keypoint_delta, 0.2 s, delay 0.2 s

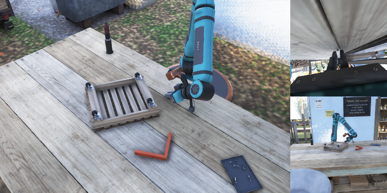R 107 869 952, -58 60 55, -69 0 -72, 11. Base. Camera 889, -1 68 73, 100 1 0

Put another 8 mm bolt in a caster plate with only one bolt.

R500504500500500500500500500 B500500500
